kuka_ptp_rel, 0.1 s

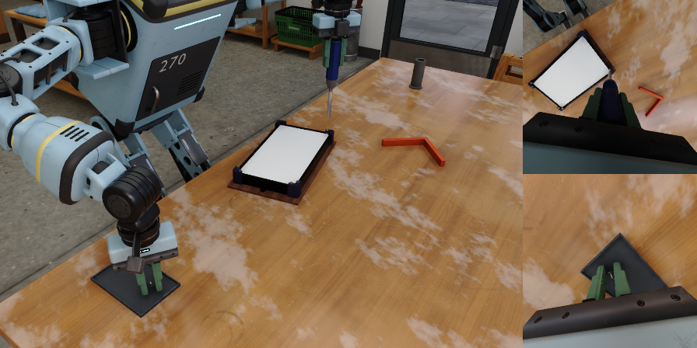R joints 118 70 -110 86 -89 68 48, 493 -507 17, 0 0 -100, -53 -84 0, 15. L joints 129 42 -84 110 101 -99 31, 471 182 246, 1 -1 -100, 61 80 0, 30. Torso joints 379. Base. Camera 1008 -854 645, -50 67 -55, 80 60 0

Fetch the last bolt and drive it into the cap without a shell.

L: GRIP(0.0)
